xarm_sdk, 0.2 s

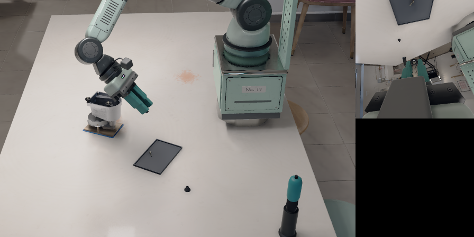R 336 277 217, -68 22 -70, -40 -91 10, 18. Camera 282 1589 1091, -3 -82 -57, -100 4 -1
arm.set_servo_cartesian([335.9, 276.7, 217.3, 171.6, 44.8, -29.5])
arm.set_gripper_position(160)

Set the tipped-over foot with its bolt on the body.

arm.set_servo_cartesian([369.8, 237.1, 220.5, 170.9, 36.1, -35.9])
arm.set_gripper_position(116)
